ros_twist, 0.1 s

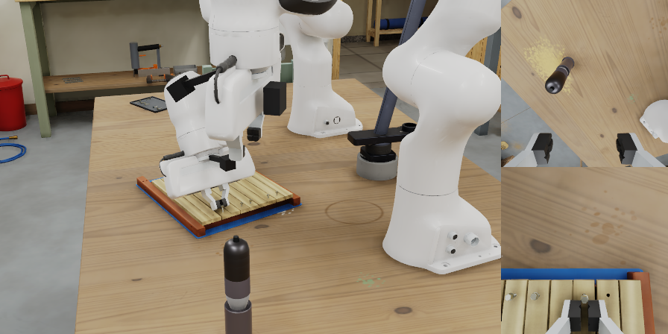R 423 160 46, -20 51 -83, 93 36 0, 6. L 438 542 330, 0 0 -100, -50 -86 0, 60. Camera 587 1299 625, -18 -90 -40, -98 21 -2

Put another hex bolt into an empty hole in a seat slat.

right_twist: {linear: {x: 0.000, y: 0.000, z: 0.000}, angular: {x: 0.00, y: 0.00, z: 0.00}}
right_gripper: {position: 0.000}
left_twist: {linear: {x: 0.000, y: 0.000, z: 0.000}, angular: {x: 0.00, y: 0.00, z: 0.00}}
left_gripper: {position: 0.060}
